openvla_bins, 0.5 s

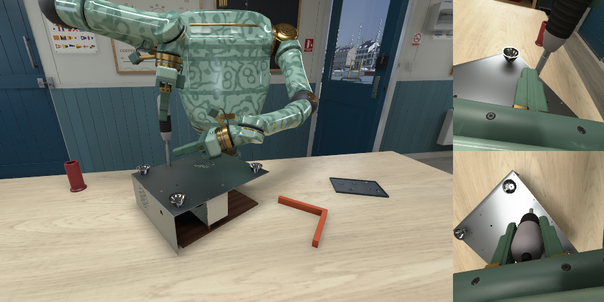R -172 -97 577, -17 95 25, -23 -29 93, 31. L -134 2 589, -95 28 14, 3 -36 93, 0. Base. Camera 364, -1 -94 -35

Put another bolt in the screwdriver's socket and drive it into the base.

128 128 128 128 128 128 49 128 128 128 128 128 128 0 128 128 128
